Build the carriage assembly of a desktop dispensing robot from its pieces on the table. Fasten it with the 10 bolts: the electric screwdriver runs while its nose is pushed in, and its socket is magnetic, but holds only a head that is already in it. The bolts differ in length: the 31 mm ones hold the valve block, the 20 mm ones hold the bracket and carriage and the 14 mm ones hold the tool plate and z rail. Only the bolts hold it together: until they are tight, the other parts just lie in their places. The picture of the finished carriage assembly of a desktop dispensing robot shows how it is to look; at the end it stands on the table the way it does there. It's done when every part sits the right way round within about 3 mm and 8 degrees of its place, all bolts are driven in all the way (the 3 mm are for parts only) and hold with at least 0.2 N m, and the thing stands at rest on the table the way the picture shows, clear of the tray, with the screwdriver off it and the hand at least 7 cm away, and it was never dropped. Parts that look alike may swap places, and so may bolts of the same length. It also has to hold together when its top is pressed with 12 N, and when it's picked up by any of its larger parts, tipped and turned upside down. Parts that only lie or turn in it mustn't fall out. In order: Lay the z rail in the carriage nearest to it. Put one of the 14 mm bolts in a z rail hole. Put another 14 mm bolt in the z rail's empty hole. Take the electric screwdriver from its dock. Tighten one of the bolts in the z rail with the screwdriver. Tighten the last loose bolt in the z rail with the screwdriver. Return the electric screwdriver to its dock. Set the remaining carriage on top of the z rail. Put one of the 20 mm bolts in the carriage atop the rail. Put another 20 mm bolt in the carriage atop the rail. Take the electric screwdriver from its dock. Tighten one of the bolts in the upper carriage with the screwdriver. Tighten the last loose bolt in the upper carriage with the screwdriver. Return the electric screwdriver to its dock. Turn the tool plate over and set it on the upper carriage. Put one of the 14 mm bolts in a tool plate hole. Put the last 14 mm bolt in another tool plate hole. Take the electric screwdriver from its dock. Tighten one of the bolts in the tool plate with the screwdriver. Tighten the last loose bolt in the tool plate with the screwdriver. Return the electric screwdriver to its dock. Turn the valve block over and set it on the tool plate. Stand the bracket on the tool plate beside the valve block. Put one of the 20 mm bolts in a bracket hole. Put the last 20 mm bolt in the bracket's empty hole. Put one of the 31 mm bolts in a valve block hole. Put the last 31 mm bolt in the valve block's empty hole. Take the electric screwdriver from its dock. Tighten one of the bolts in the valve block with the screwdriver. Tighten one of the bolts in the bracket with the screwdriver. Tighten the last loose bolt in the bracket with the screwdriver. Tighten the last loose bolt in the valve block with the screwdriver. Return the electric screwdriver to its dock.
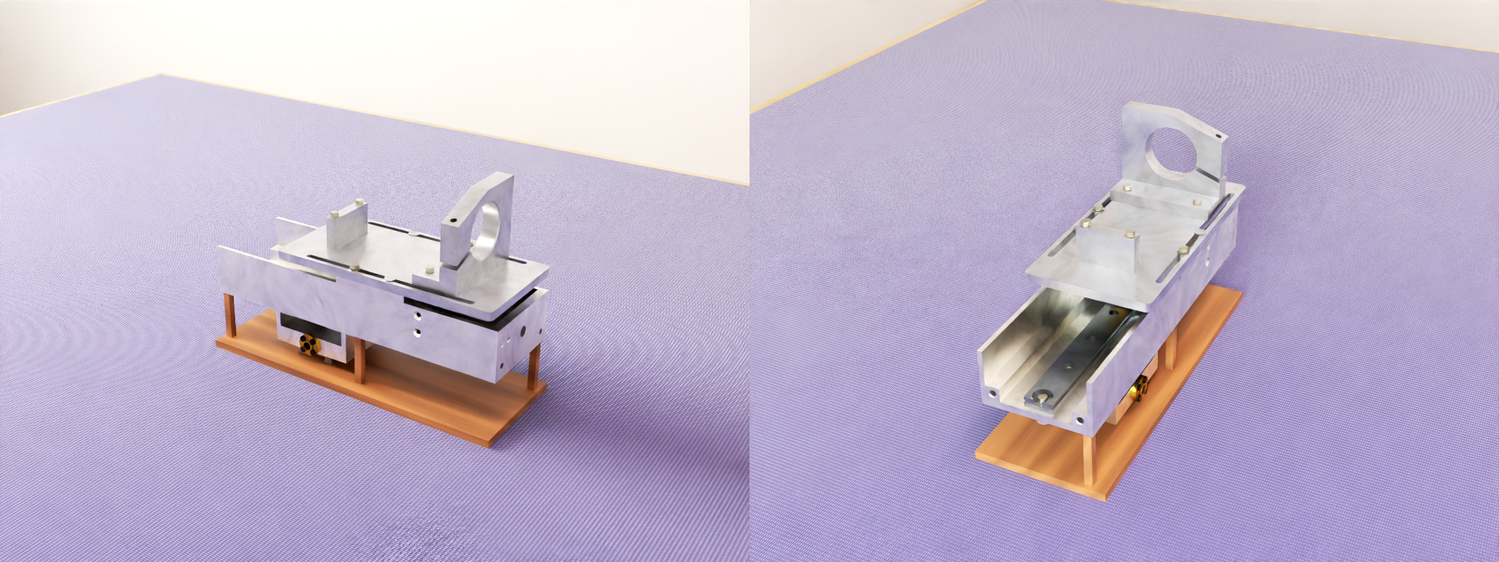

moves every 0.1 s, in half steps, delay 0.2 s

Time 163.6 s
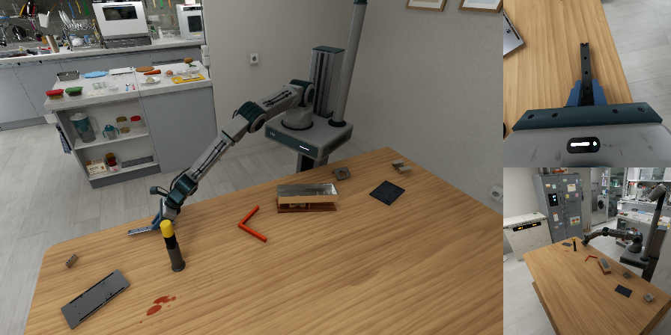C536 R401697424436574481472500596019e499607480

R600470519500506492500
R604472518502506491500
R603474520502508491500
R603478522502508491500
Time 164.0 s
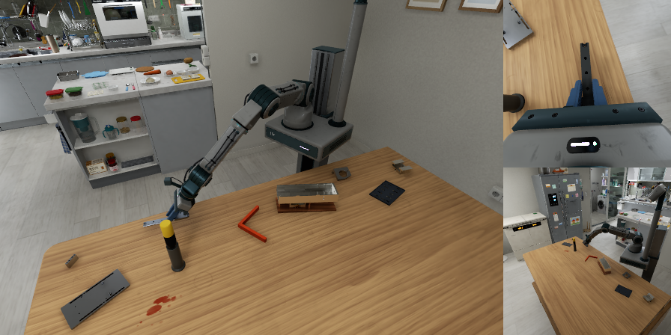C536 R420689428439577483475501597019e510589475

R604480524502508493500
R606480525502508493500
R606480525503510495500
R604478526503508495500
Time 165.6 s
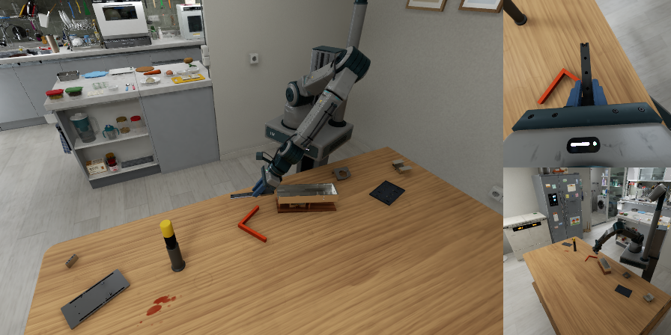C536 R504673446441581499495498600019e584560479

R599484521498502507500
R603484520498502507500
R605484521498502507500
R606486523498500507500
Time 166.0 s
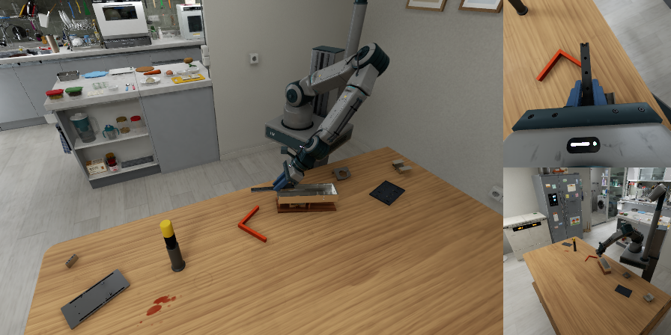C536 R522671450438578499497498600019e604560490

R596494524498500507500
R579508522498500507500
R554520515
R527526507
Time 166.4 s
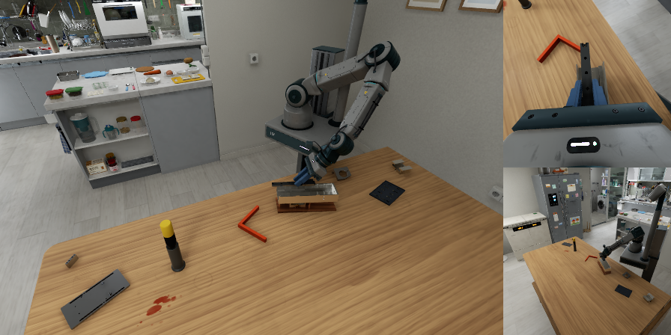C536 R546669455434575498497500600019e621561504

R507520502
R501510502
hold
hold
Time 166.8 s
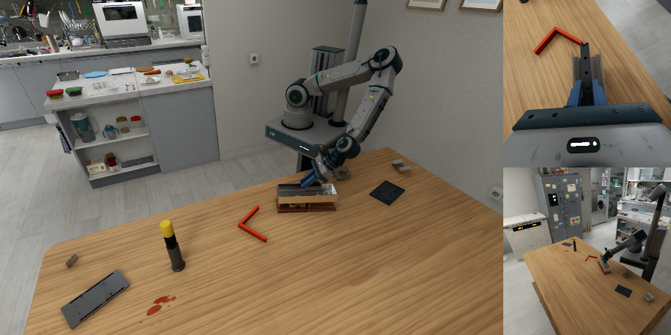C536 R551673457433574498497501600019e627566508

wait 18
R500500500
R502506499
R502516499
R501528502501498502500
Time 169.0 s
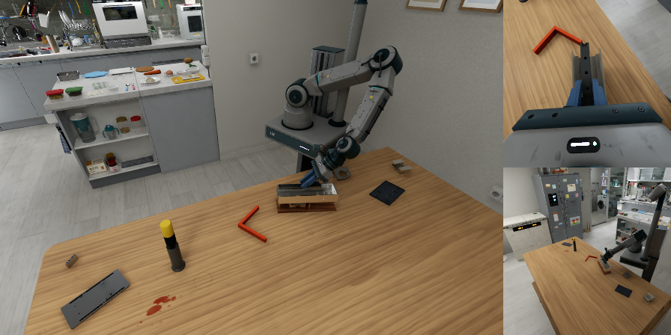C536 R551673457433574498497501600019e627566508

R499538504
R499548504502498499500
R499552502
R498536501
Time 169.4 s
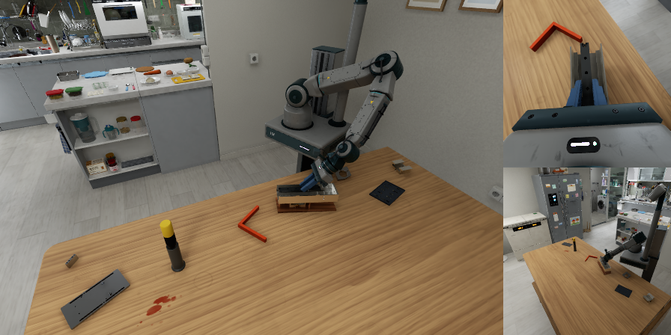C536 R551679457432574497496500600019e628571506

R500516500
R502504499
R500504500
hold
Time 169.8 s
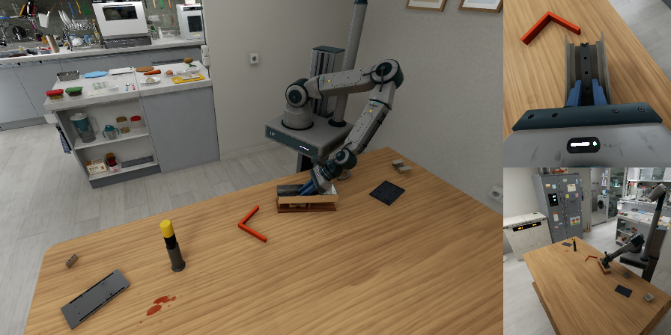C536 R551686457433574498496499600019e629576502

R500502500
R498502501
hold
R498502499
hold
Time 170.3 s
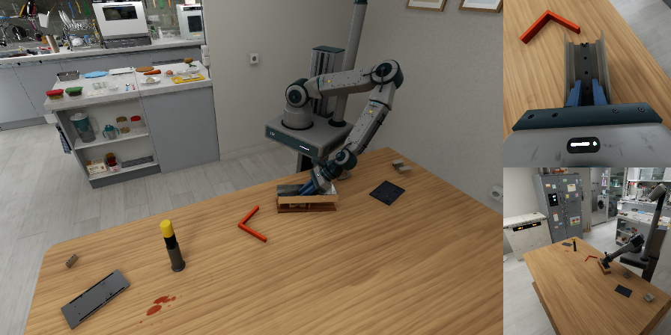C536 R551687457433574498496500600019e629577502

hold
R498504501
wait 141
R498500501
R498500501500500500515
R498500501500500500507
hold
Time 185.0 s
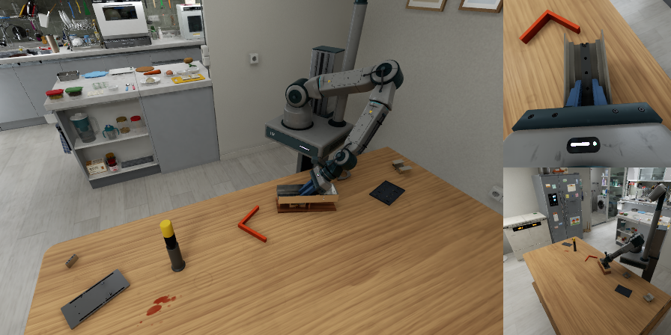C536 R551687457433574498496500600019e629577502

hold
R500498500
R500486500
R502472501e492472510
R509454502504496499500
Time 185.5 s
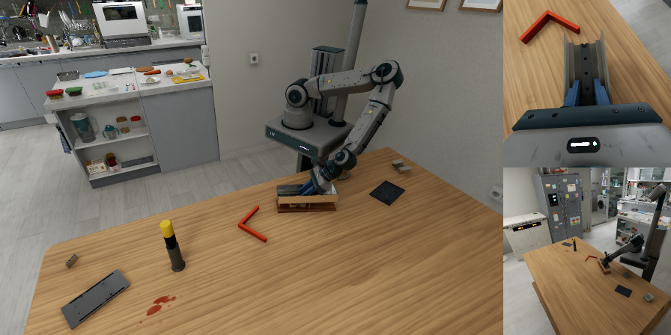C536 R551687457433574498496500600026e629577502

R522444504510492499500
R550450509524486498500
R577466517536478496485
R592482517546472494500
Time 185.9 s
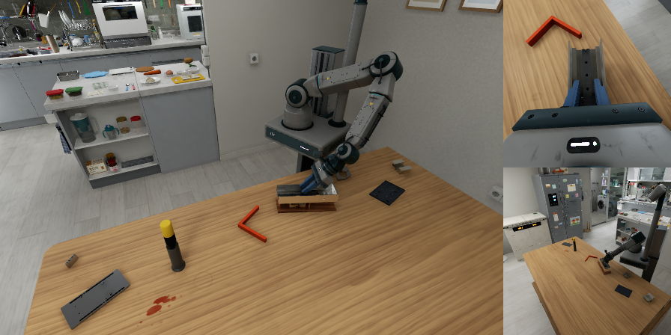C536 R553679457433575498493497600026e627569506

R594492518548470493500
R592496519549470491500
R589496522551470490500
R586496520553468488500
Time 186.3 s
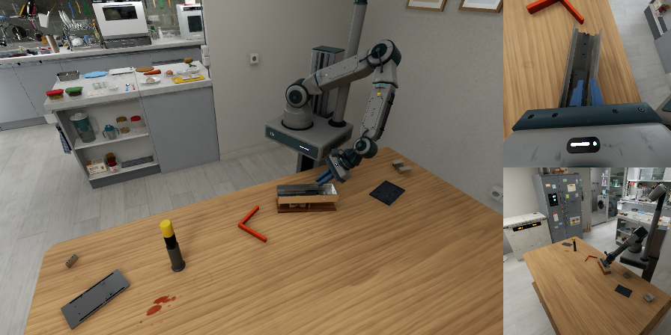C536 R570674461436576508475469592011e624560510

R586498518552468486500
R581500516554468483500
R577500517553468482500
R579500516553468480500
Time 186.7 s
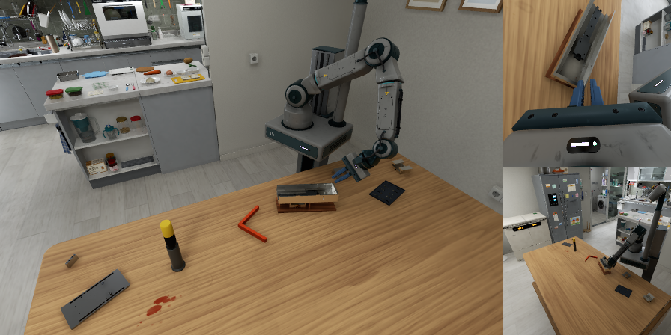C536 R586673465438576520455446571011e621558507

R581500516550468478500
R583500517550468478500
R583502517550470476500
R583502517551470474500
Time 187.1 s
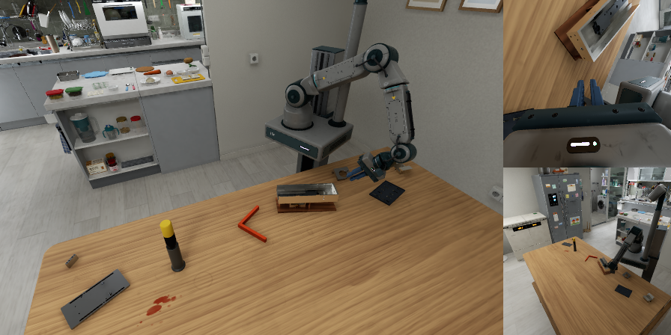C536 R605672469442574535432433530011e618561501

R583504517548470472500
R586506518546472471500
R589510522546474469500
R591520521546476469500
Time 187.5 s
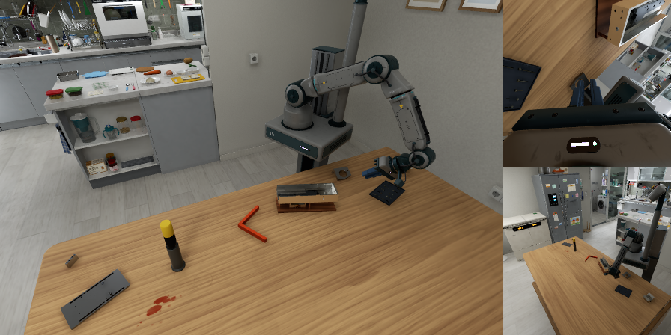C536 R620672472445570546420440496011e618569495

R590530519544478470500
R584544519539480469500
R570556521535482470500
R546568517528484474500
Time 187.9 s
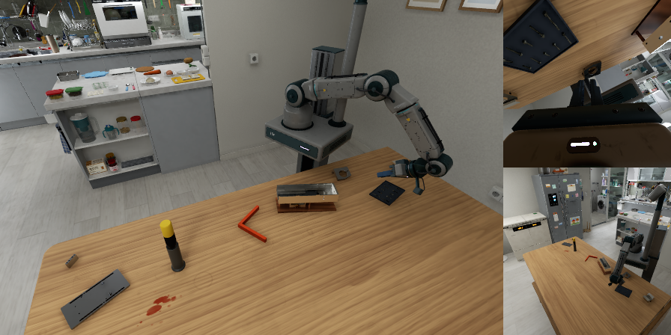C536 R640676476451564559413469461011e620583489

R525572510523488479500
R509558504515494486500
R504542501508498492500
R502520499
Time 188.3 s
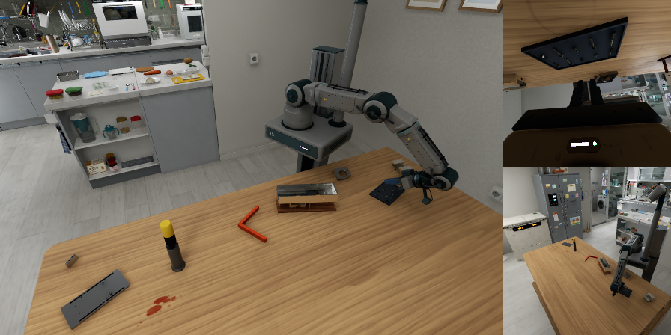C536 R650686479454559566415493448011e622603486

hold
R500500500
hold
hold
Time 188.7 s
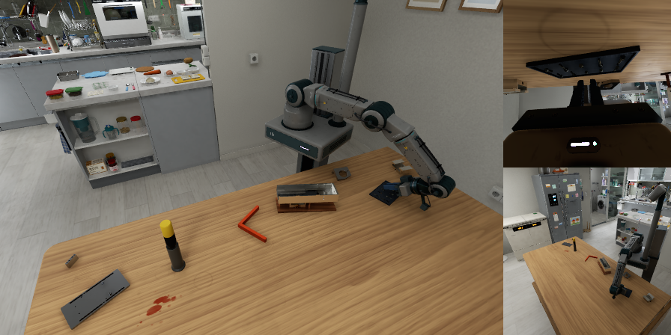C536 R651693479456558569416500446011e622610485

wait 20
R499508504500496500500
R496520509500490500500
R496522509501490502500
R495516505
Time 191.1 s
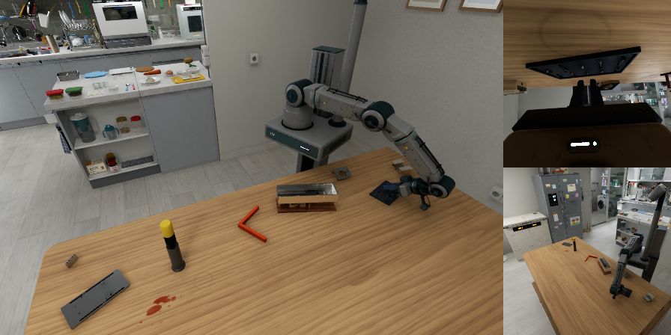C536 R651694479455558568417500445011e622610485

R497508503
R497506505
R499504502
R500504500
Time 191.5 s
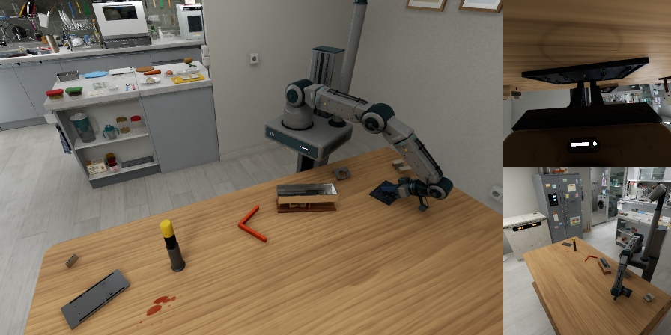C536 R650697480452558566419500442011e623613486

R500504500
hold
hold
hold
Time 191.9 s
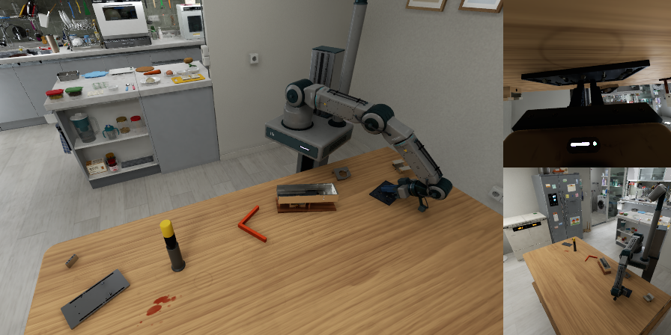C536 R650698481452558566419500442011e623613486

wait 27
R500502500498500499489
hold
hold
hold
R498502501500500500500
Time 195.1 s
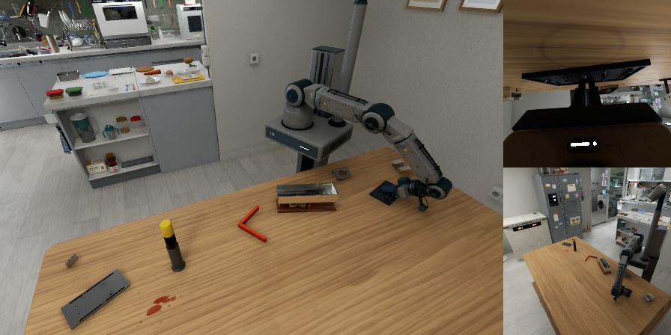C536 R651698481452558566419500442006e623613487

R498492499
R497480497501500498500
R497458495504500491500
R493440496507500481500
R478426489511502472500e461402477
R463420479511502464500
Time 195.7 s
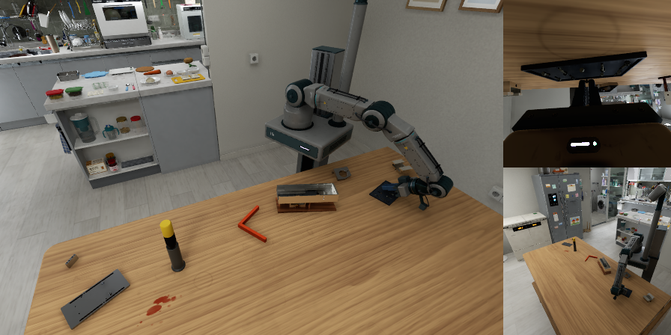C536 R650694480454558567419502442006e622608486

R444428468512504460500
R429440461511502456500
R419460460508502454500
R416474458504502453500
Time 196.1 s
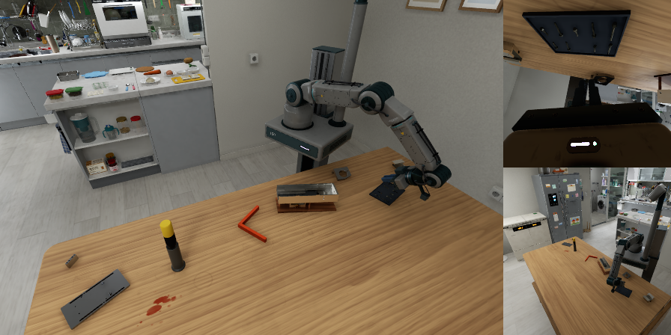C536 R643679476469563571421525444006e611587480

R412488459500504452500
R410494460495504452500
R407496463491502451500
R408498465485502452500
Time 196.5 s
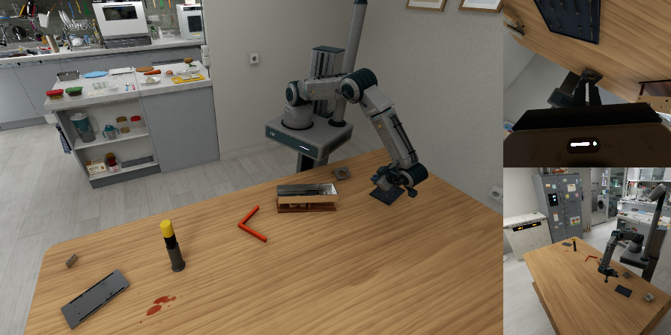C536 R626673468492567574433551446006e589574473

R408498467481502453500
R406498467478502456500
R403498472473500460500
R399498478469500463500
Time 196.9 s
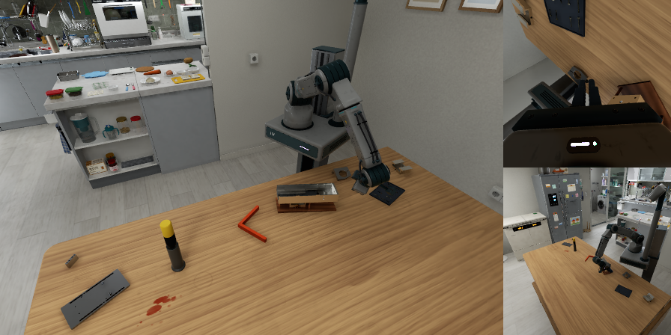C536 R607673461517572567453566441006e564567471

R399498486466500466500e392466537
R398502490465502470500
R397504495463500477500
R395504495462500481500
